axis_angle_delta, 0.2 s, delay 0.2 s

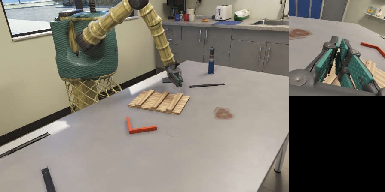R 728 -448 866, 31 -94 -12, -95 -31 0, 6. Base. Camera 831 -1718 1374, -22 88 -42, 98 21 -6

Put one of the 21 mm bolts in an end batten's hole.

position: -0.1 -0.2 -3.3; rotation: -0.03 1.00 -0.04 0.5; gripper: 0.5
base: 0.0 0.0 0.0
